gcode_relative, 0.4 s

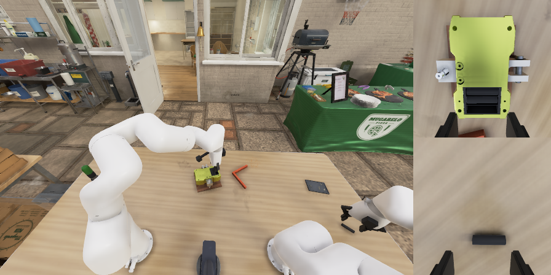R 188 -694 70, -1 0 -100, -64 -77 1, 62. L 439 -17 148, 0 1 -100, 96 29 0, 54. Camera -76 4 816, 75 4 -66, 5 -100 0

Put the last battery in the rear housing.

T1 G91 G1 X-4.7 Y-6.9 Z-28.2 A0.0 B0.0 C-0.6 S61.7
